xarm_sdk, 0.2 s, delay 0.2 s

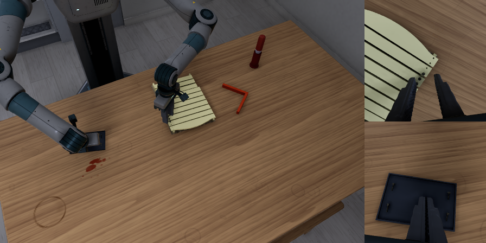R 607 -231 19, -47 15 -87, 31 95 0, 2. L 671 110 72, 0 1 -100, 57 -82 -1, 36. Base. Camera 1363 -197 1133, -50 27 -82, 46 89 2
right.set_servo_cartesian([607.4, -231.4, 19.4, 179.9, -29.8, 162.2])
right.set_gripper_position(15)
left.set_servo_cartesian([670.6, 109.7, 71.7, -179.7, -0.2, 35.0])
left.set_gripper_position(240)
base.move(0.0, 0.0, 0.0)

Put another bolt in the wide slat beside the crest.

right.set_servo_cartesian([607.4, -232.2, 20.2, 179.9, -29.9, 162.2])
right.set_gripper_position(0)
left.set_servo_cartesian([612.1, 55.9, 113.0, -179.9, -0.3, 56.9])
base.move(0.0, 0.1, 0.0)
